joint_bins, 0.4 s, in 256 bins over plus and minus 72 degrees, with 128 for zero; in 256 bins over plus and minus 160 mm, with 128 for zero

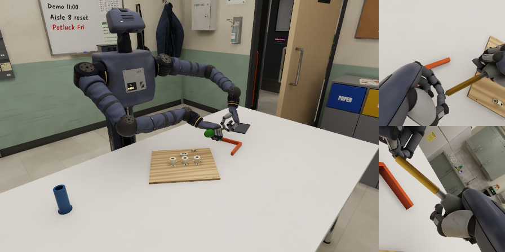R joints 57 -2 -89 84 -6 -68 63, 556 181 81, 51 -2 -86, 74 52 43, 0, tips 36 63 103, 19 34 72, 6 33 72, -9 28 69, -21 28 68. L joints 48 73 -62 98 101 -52 38, 486 301 95, -30 -65 -69, -89 -7 45, 0, tips 18 -41 105, 19 -54 108, 6 -44 67, -10 -41 59, -22 -40 54. Torso joints 662. Camera 1186 -616 624, -66 63 -41, 69 73 0

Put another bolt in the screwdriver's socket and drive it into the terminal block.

128 127 128 127 128 128 128 0 128 128 128 128 128 128 128 128 128 128 128 128 128 128 128 128 128 128 128 128 128 128 0 128 128 128 128 128 128 128 128 128 128 128 128 128 128 128 128
